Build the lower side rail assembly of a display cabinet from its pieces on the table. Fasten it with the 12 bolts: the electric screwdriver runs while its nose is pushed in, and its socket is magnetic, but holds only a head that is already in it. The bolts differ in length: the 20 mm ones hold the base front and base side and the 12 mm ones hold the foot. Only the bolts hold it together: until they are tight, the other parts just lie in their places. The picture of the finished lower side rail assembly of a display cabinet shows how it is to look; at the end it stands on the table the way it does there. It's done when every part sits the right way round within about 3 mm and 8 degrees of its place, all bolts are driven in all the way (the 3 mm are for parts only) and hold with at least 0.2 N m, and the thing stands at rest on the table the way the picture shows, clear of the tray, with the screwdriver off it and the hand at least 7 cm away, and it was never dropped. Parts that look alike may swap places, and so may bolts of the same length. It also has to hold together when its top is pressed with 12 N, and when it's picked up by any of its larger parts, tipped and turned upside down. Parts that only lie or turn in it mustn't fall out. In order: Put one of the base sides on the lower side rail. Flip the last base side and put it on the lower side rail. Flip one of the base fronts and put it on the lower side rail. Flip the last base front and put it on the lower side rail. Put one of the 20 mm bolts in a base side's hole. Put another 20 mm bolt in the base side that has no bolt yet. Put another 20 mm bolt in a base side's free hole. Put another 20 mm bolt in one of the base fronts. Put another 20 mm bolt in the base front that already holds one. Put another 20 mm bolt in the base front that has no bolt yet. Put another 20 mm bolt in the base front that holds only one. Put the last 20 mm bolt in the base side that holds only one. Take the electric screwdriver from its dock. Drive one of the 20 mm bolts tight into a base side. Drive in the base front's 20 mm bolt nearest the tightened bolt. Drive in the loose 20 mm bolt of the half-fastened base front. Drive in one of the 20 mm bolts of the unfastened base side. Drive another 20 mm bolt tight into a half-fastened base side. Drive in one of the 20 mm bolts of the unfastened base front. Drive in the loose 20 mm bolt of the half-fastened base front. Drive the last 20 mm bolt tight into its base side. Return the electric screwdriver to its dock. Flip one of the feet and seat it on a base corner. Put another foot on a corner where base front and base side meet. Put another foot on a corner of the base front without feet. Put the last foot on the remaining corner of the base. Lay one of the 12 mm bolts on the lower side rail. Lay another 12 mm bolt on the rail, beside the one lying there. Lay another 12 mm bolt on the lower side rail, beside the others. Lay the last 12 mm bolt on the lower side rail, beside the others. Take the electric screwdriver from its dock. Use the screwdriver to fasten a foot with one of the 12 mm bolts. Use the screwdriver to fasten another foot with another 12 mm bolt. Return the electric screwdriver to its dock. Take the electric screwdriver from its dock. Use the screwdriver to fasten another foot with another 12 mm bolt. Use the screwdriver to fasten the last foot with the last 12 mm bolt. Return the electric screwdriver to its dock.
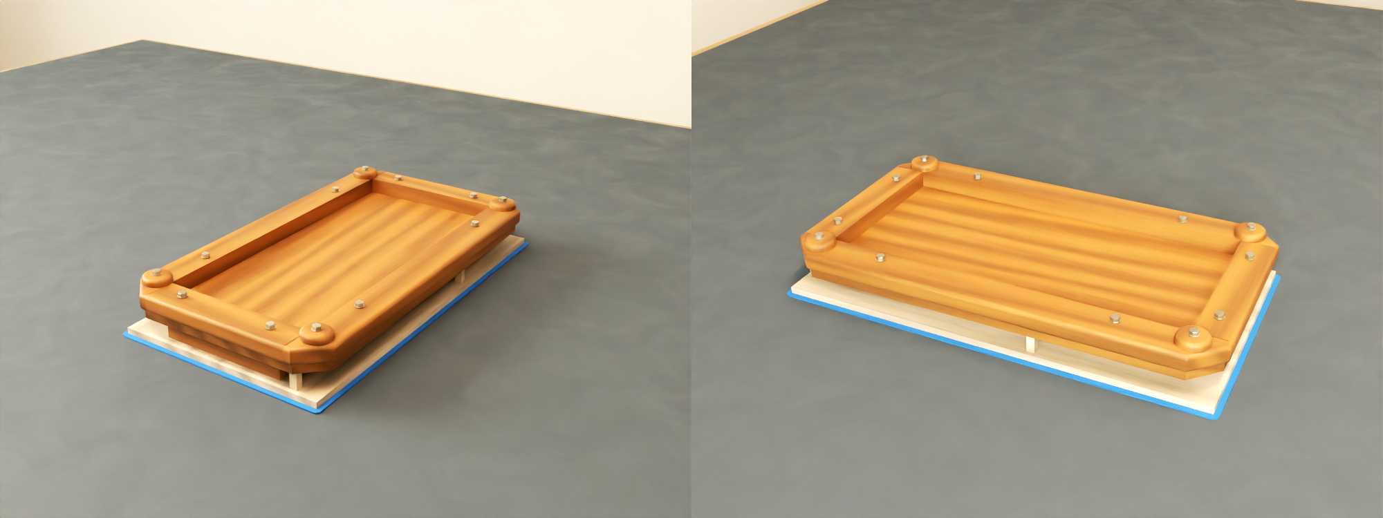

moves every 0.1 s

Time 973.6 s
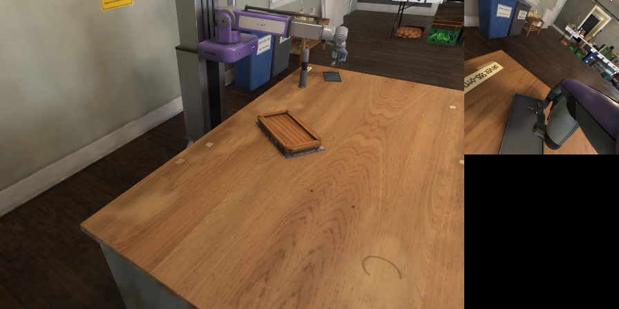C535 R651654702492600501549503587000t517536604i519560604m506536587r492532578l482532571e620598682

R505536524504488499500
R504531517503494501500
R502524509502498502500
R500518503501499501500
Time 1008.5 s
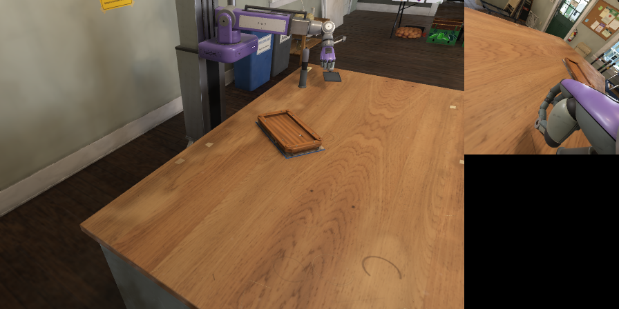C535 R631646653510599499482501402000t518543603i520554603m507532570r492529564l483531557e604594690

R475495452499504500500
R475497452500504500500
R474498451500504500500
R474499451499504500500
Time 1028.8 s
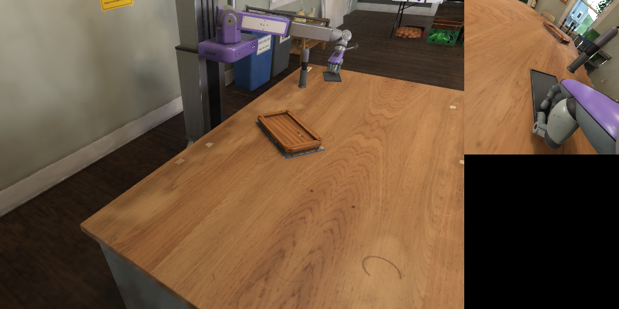C535 R660669710508599494436500423000t517537604i519558604m506537586r492531578l482532570e646615734

Rt501506497i501495497m500498496r500499496l502499496
Rt501504499i501497499m500498496r500499496
R499501500t501504499i501497499m500498496r500499496l501499496
Ri500497499m500498496r500499496l501499496
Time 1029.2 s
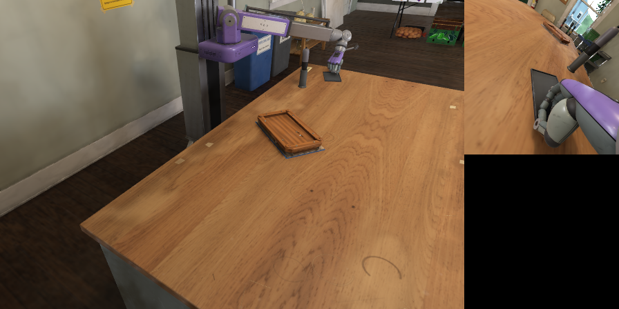C535 R660670710508599494436500423000t518541602i520555602m506534582r492530574l483531566e646615734

Rt500504499m500499496r500499496l501499496
Ri500497498m500499496r500499496l501500496
Rt500504498m500499496r500499496l501500497
Ri501497498m500499496r500499496l500500498
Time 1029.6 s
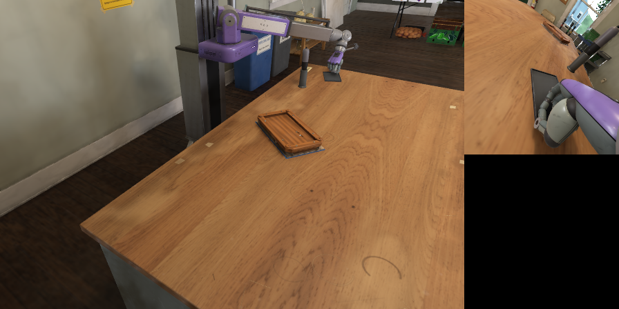C535 R660670710508599494436500423000t518542602i520554602m507533577r492529570l484530560e646615734

Rm500499496r500499496l500500498
Rm500499496r500500496
R499499499m500500496l500501499
R499497499r500500497l500501499
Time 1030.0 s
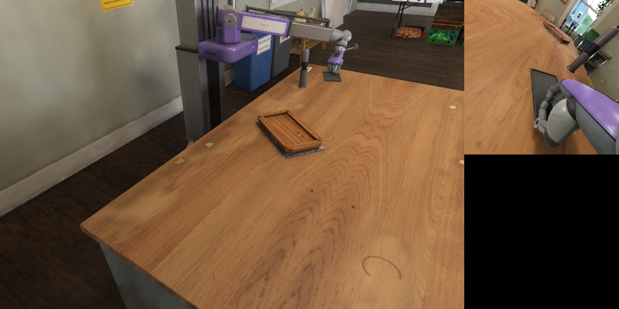C535 R660670710508599494436500423000t518543602i520554602m507532571r492528566l483531558e646615734

R500496499m500501498r500500497
R500495500
R499495500r500501498
R499496500
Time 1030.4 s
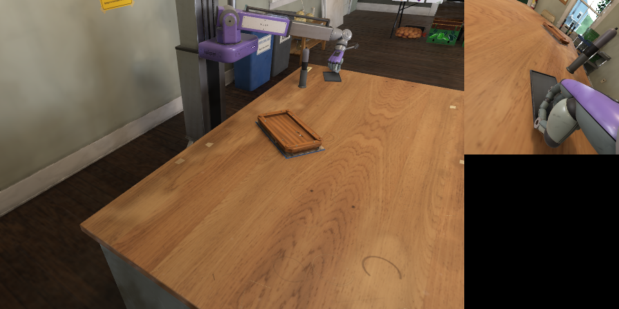C535 R660668710508599493436500423000t518543602i520554602m507533570r492528564l483531557e646614734

R499497500
hold
hold
R499499499
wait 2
R498494497
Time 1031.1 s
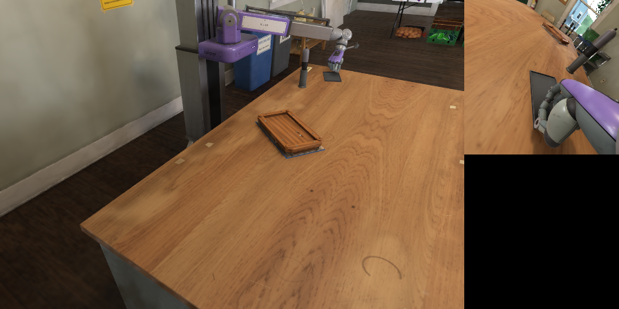C535 R660668710508599493436500423000t518543602i520554602m507533570r492529564l483531557e646614734

R495484492
R489476481
R482475468500499500500
R477477459
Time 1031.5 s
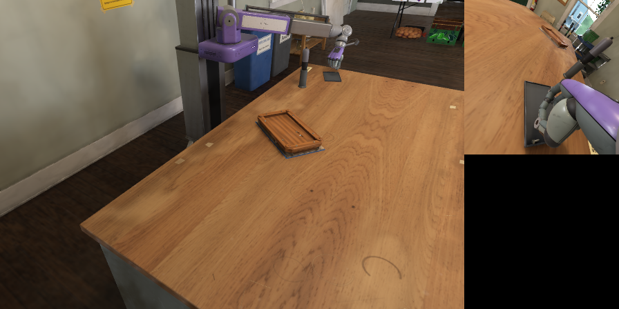C535 R656660702508599494436500423000t518543602i520554602m507533570r492529564l483531557e642607728

R475478457500499500500
R475479456500498500500
R475481455
R475482455499499500500
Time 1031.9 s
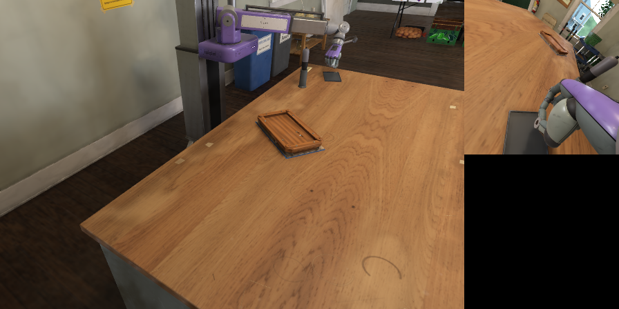C535 R646652685508600495438501421000t518543602i520554602m507533570r492529564l483531557e631599712

R474484455499499500500
R473487455
R473489453499498500500
R473491452
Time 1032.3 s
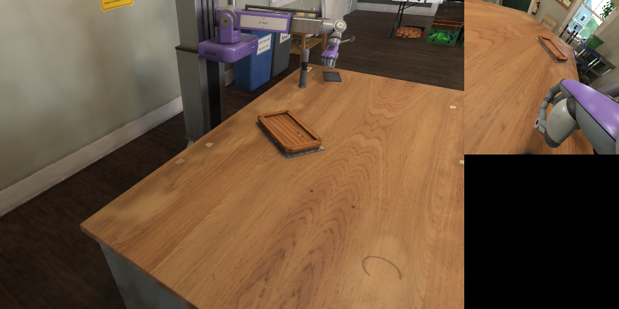C535 R636647666508599494440501420000t518543602i520554602m507533570r492529564l483531557e621595697

R474493452
R474496452500499500500
R474498453500498500500
R473499453
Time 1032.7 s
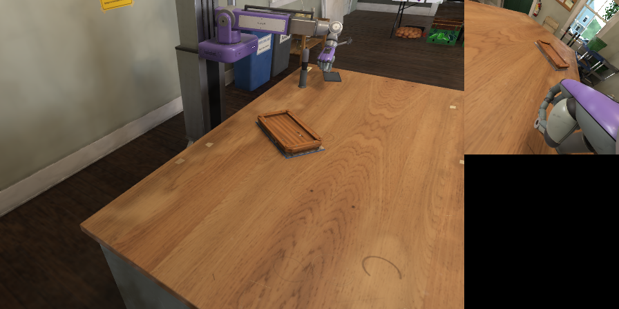C535 R625645646509600495442501419000t518543602i520554602m507533570r492529564l483531557e610593681

R473500453499499500500
R473501452499499500500
R473500452499498500500
R473499452
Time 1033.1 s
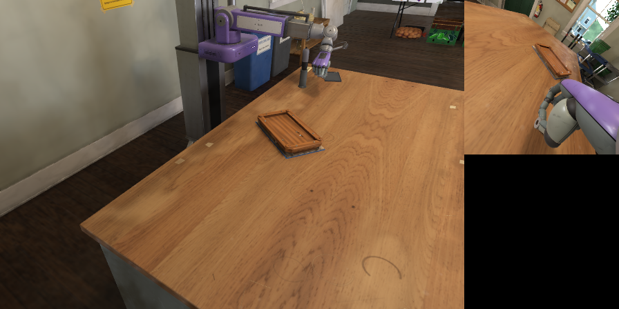C535 R615645627509599495443501418000t518543602i520554602m507533570r492529564l483531557e600593665

R473500453499499500500
R474500453499499500500
R474500452499498500500
R474499452
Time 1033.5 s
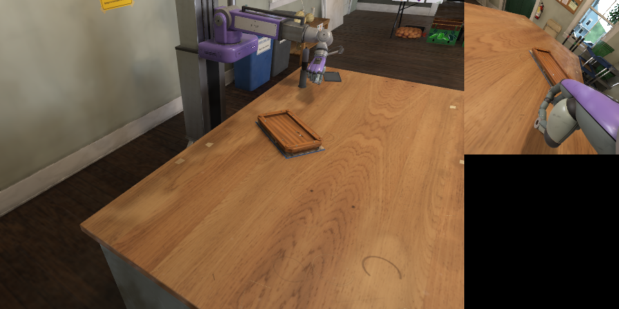C535 R604645607509599495445501416000t518543602i520554602m507533570r492529564l483531557e591594650

R473500451499499500500
R474501452499498500500
R474501453
R474503453500499500500
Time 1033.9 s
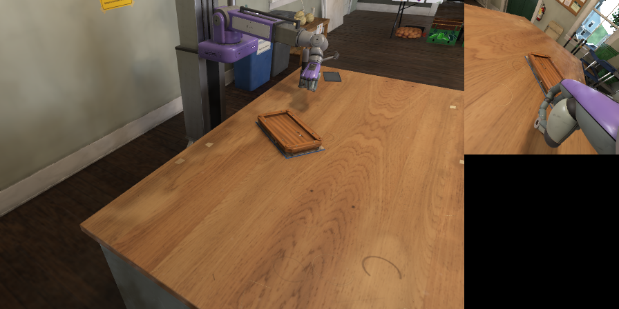C535 R595645590509599495447500415000t518543602i520554602m507533570r492529564l483531557e583594633

R474505453500499500500
R474508453499498500500
R475510454
R475511454499499500500
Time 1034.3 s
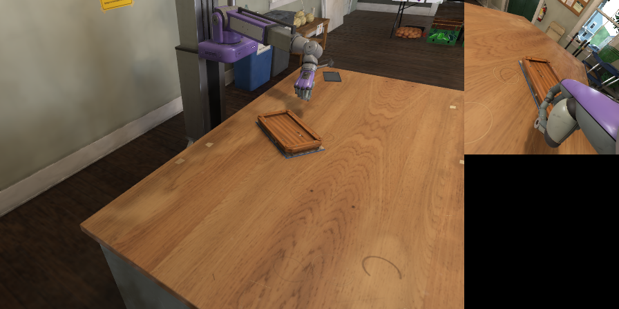C535 R583648568509599495449500414000t518543602i520554602m507533570r492529564l483531557e574597616

R474513453499499500500
R474515454499498500500
R475517454
R478516457500499500500
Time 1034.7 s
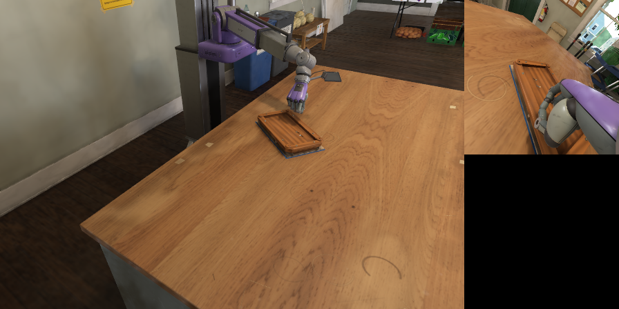C535 R574654552509599495451500413000t518543602i520554602m507533570r492529564l483531557e566602599

R480515461500499500500
R484514470
R490512481
R495510491
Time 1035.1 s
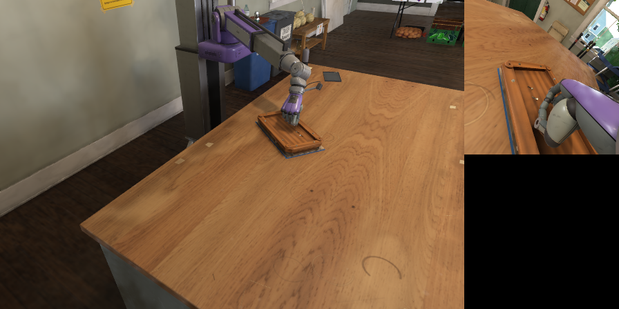C535 R566660536509600496451501413000t518543602i520554602m507533570r492529564l483531557e560607587

R498510497
R499508500
hold
hold
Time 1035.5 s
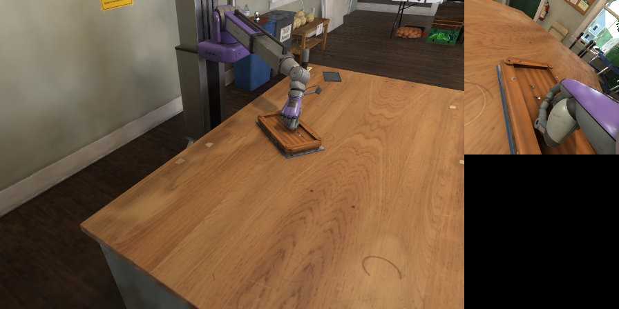C535 R565664535509600495451500413000t518543602i520554602m507533570r492529564l483531557e560610586

hold
R500499500
hold
Rt500502499i500498499
Rt500499500i500499500r500500499
Ri500501500r500500499
